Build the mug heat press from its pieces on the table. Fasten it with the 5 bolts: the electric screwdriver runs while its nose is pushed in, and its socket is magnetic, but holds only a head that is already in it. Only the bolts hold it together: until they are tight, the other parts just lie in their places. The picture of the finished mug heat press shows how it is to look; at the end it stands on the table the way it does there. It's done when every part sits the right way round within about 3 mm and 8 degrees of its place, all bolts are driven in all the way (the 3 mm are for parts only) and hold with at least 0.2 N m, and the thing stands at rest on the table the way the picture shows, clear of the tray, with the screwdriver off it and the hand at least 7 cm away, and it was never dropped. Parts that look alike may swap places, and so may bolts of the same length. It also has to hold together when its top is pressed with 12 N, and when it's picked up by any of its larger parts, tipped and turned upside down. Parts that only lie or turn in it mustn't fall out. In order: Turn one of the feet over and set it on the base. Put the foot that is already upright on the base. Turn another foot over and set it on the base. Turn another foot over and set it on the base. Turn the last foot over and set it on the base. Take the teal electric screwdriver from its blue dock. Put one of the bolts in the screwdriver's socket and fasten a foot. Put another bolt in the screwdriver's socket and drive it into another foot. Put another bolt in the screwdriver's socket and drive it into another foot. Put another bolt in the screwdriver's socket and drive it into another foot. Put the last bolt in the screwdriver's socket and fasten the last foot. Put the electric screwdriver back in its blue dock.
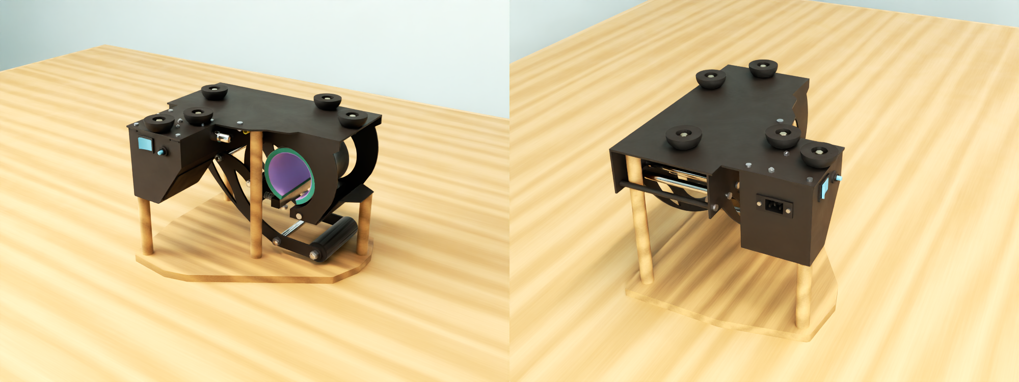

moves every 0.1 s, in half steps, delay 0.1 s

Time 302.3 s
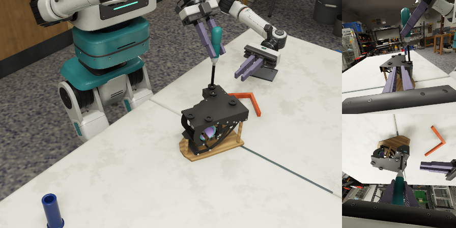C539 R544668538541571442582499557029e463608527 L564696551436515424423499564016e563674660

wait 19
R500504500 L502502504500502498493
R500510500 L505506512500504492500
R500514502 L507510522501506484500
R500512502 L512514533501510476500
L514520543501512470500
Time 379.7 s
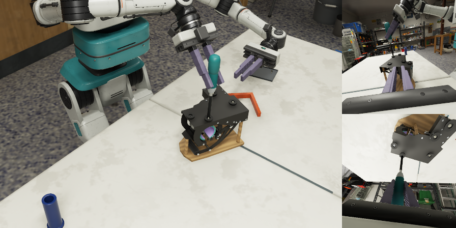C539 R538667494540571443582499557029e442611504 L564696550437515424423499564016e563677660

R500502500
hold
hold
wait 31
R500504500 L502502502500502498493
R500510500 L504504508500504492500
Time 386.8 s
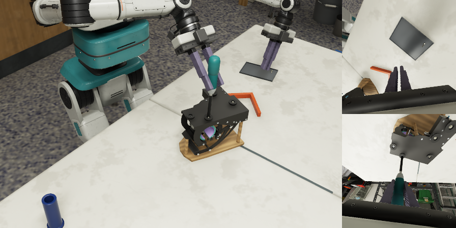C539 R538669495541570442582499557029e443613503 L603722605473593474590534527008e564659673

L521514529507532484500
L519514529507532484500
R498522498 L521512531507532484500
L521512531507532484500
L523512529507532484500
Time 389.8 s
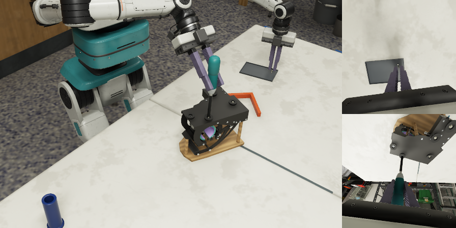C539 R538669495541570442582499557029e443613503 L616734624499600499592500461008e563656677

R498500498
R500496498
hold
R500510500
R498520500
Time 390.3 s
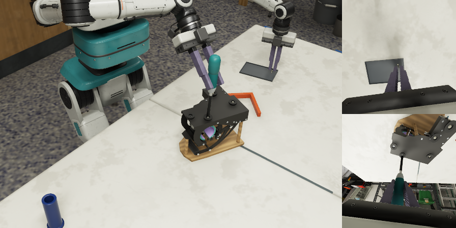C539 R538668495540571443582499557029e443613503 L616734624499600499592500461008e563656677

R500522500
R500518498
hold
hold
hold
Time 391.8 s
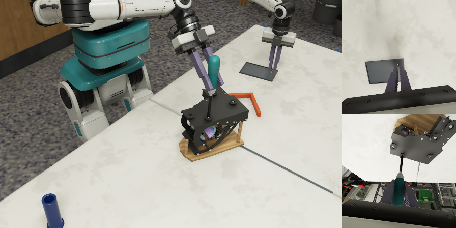C539 R538669495541570442582499557029e443613503 L616734624499600499592500461008e563656677

hold
hold
hold
hold
hold
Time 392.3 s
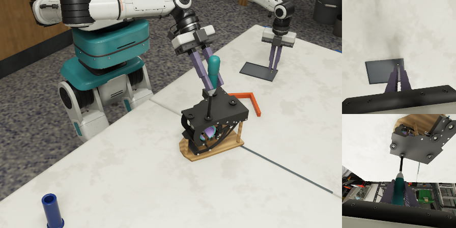C539 R538669495541570442582499557029e443613503 L616734624499600499592500461008e563656677

hold
hold
hold
hold
hold
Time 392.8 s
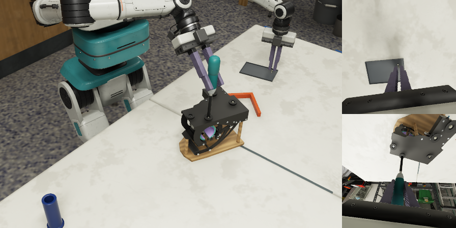C539 R538669495541570442582499557029e443613503 L616734624499600499592500461008e563656677

hold
hold
hold
hold
R498516498
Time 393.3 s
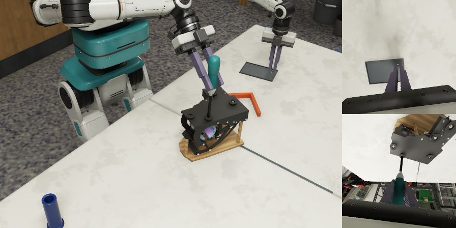C539 R538669495541570442582499557029e443613503 L616734624499600499592500461008e563656677

R498508498
R498500498
R500498498
R500504498
R500518498
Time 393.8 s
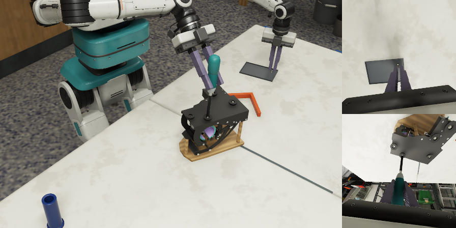C539 R537668495541571443582499557029e443613503 L616734624499600499592500461008e563656677

R500528498
R500524498
hold
hold
hold
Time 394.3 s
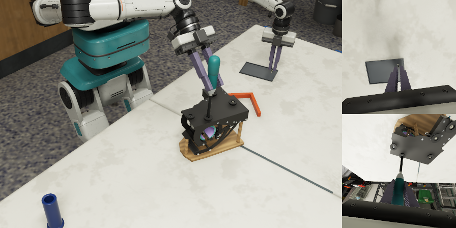C539 R538670495541570442582499557029e443613503 L616734624499600499592500461008e563656677

hold
hold
hold
hold
hold
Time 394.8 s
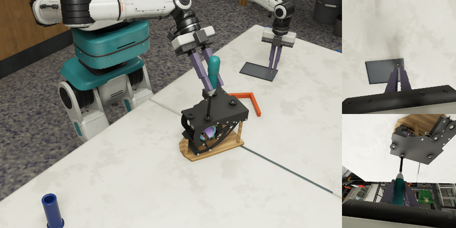C539 R538670495541570442582499557029e443613503 L616734624499600499592500461008e563656677

hold
hold
hold
hold
hold
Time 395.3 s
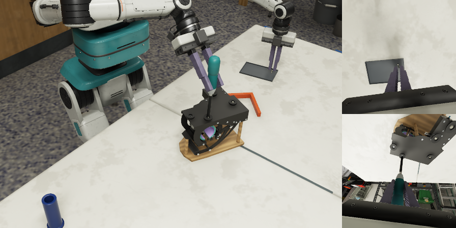C539 R537670495541570442582499557029e443613503 L616734624499600499592500461008e563656677

hold
hold
hold
hold
hold
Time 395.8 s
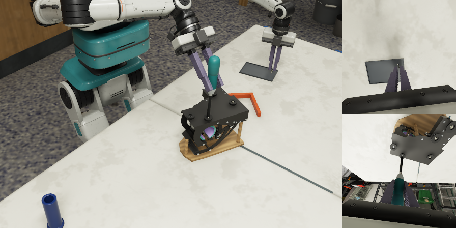C539 R538670495541570442582499557029e443613503 L616734624499600499592500461008e563656677

hold
hold
hold
hold
R500520498
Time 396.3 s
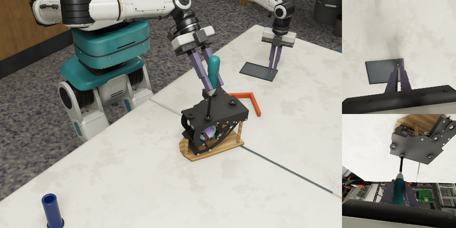C539 R538670495542570442582499557029e443613503 L616734624499600499592500461008e563656677

hold
hold
hold
hold
hold
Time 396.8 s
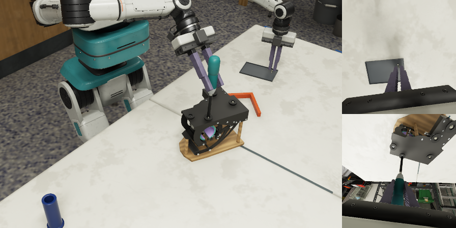C539 R538670495542570442582499557029e443613503 L616734624499600499592500461008e563656677

R500514498
R500504498
R500500498
hold
R500510498
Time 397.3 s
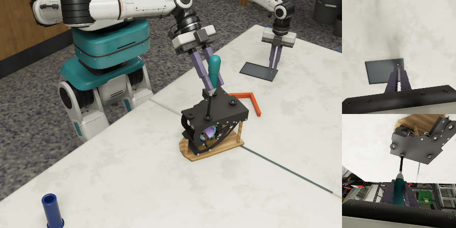C539 R538669495541571443582499557029e443613503 L616734624499600499592500461008e563656677

R500520498
R500524500
hold
hold
hold
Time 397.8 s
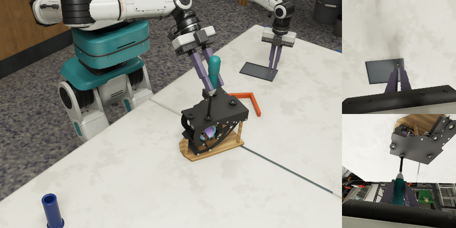C539 R538670495541570442582499557029e443614503 L616734624499600499592500461008e563656677

hold
hold
hold
hold
hold
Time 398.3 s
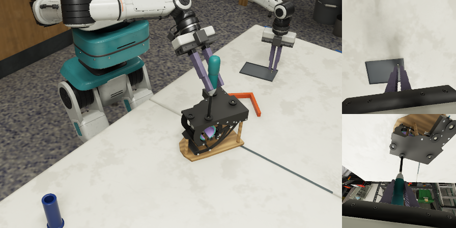C539 R538670495542570442582499557029e443614503 L616734624499600499592500461008e563656677

hold
hold
R498522498
hold
hold
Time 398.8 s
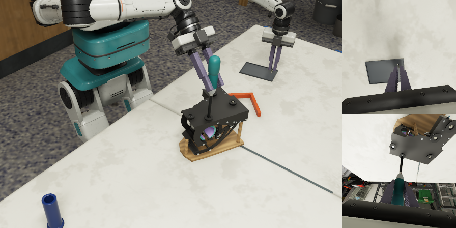C539 R538670495542570442582499557029e443614503 L616734624499600499592500461008e563656677

hold
hold
hold
hold
hold
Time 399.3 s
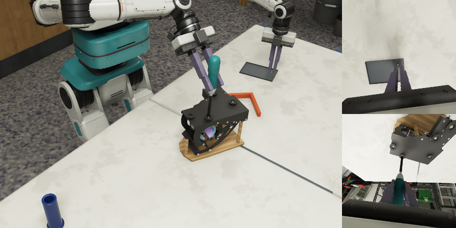C539 R538670495542570442582499557029e443614503 L616734624499600499592500461008e563656677

hold
hold
hold
hold
hold
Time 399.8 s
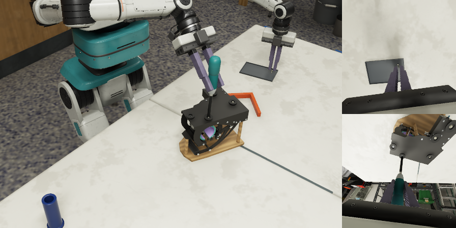C539 R538670495541571442582499557029e443614503 L616734624499600499592500461008e563656677

hold
hold
hold
hold
hold
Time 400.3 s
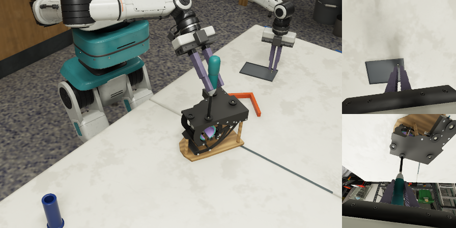C539 R538670495542570442582499557029e443614503 L616734624499600499592500461008e563656677

hold
hold
hold
hold
hold
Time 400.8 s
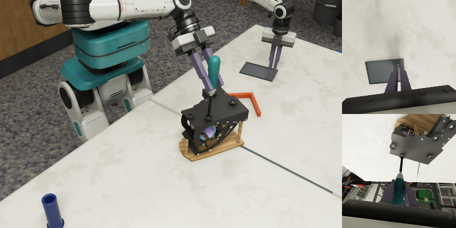C539 R538670495541570442582499557029e443614503 L616734624499600499592500461008e563656677

hold
hold
hold
hold
hold
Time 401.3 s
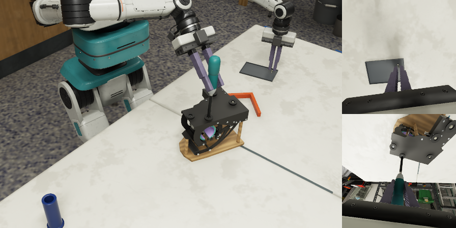C539 R538670495541570442582499557029e443614503 L616734624499600499592500461008e563656677

hold
hold
hold
hold
hold
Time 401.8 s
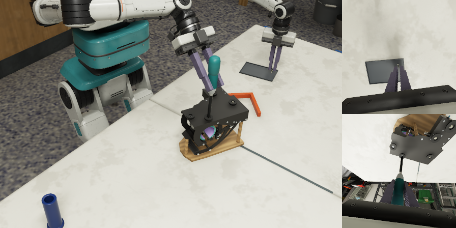C539 R538670495542570442582499557029e443614503 L616734624499600499592500461008e563656677

hold
hold
hold
hold
hold
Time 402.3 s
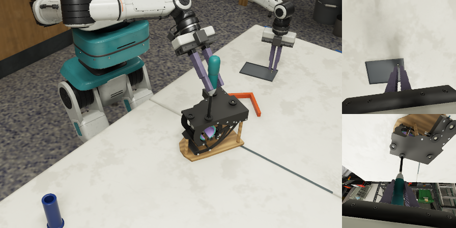C539 R538670495542570442582499557029e443614503 L616734624499600499592500461008e563656677

hold
hold
hold
hold
hold
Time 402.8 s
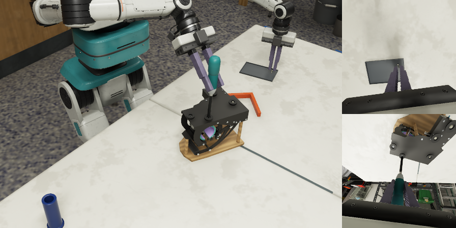C539 R538670495541570442582499557029e443614503 L616734624499600499592500461008e563656677

hold
hold
hold
hold
hold
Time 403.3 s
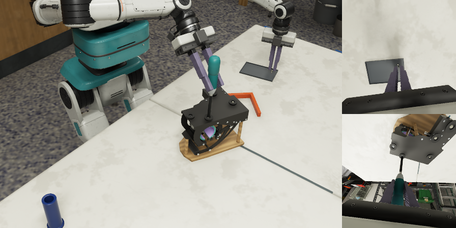C539 R538670495542570442582499557029e443614503 L616734624499600499592500461008e563656677

hold
hold
hold
hold
hold
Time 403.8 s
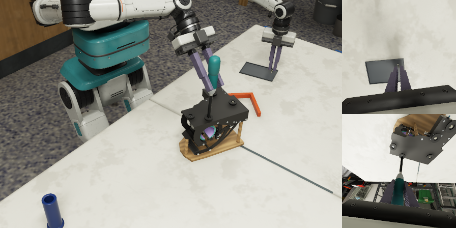C539 R538670495541570442582499557029e443614503 L616734624499600499592500461008e563656677

hold
hold
hold
hold
hold
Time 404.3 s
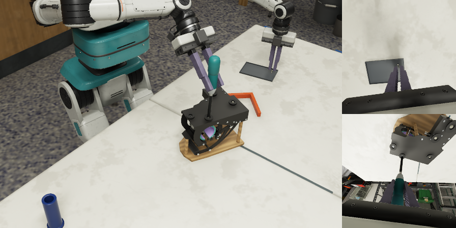C539 R538670495542570442582499557029e443614503 L616734624499600499592500461008e563656677

hold
hold
hold
hold
hold
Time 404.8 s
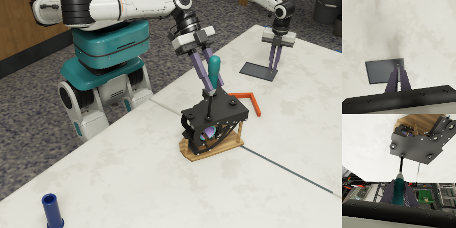C539 R538670495541570442582499557029e443614503 L616734624499600499592500461008e563656677

hold
hold
hold
hold
hold
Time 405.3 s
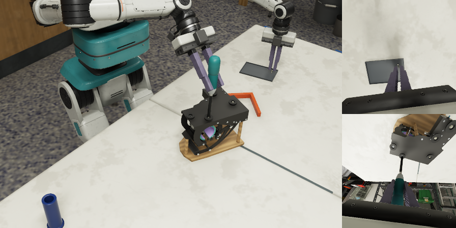C539 R538670495542570442582499557029e443614503 L616734624499600499592500461008e563656677

hold
hold
hold
hold
hold
